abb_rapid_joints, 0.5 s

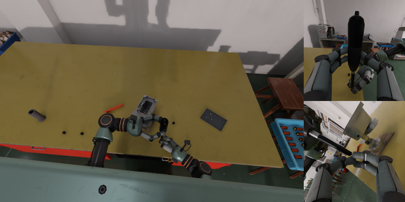R joints -29 -5 89 102 -57 19, 337 -17 135, 59 81 -6, 46 -39 -79, 0, tips 0 -5 128, 12 3 129, -12 4 130. L joints -14 -4 103 86 -91 -1, 338 -15 274, 0 -100 0, -100 0 0, 26, tips 0 22 146, 12 -21 146, -12 -22 146. Torso joints 836. Base. Camera 121 7 824, 54 5 -84, 10 -100 0
T_ROB_R: MoveAbsJ [-29.3,-5.1,89.2,101.7,-57.4,18.5], vmax, fine, tool0;
T_ROB_R: g_MoveTo 0.0;
T_ROB_R: Set_thumb [0.0,-5.0,128.4];
T_ROB_R: Set_index [11.5,3.4,129.5];
T_ROB_R: Set_middle [-11.5,3.6,129.9];
T_ROB_L: MoveAbsJ [-13.8,-3.9,103.1,86.3,-90.9,-0.6], vmax, fine, tool0;
T_ROB_L: g_MoveTo 26.0;
T_ROB_L: Set_thumb [0.0,21.6,145.6];
T_ROB_L: Set_index [11.5,-21.5,146.1];
T_ROB_L: Set_middle [-11.5,-21.6,146.3];
Set_torso [836.4];
Set_base [0.0,0.0,0.0];

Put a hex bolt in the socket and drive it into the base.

T_ROB_R: MoveAbsJ [-28.7,-5.1,87.4,102.9,-57.6,16.4], vmax, fine, tool0;
T_ROB_R: Set_thumb [0.0,-6.2,128.6];
T_ROB_R: Set_index [11.5,5.3,129.6];
T_ROB_R: Set_middle [-11.5,4.6,129.9];
T_ROB_L: MoveAbsJ [-13.9,-3.9,103.1,86.4,-90.9,-0.6], vmax, fine, tool0;
T_ROB_L: g_MoveTo 11.1;
T_ROB_L: Set_thumb [0.0,-2.0,136.2];
T_ROB_L: Set_index [11.5,-1.1,138.5];
T_ROB_L: Set_middle [-11.5,-1.5,138.8];
Set_base [0.1,0.1,0.0];
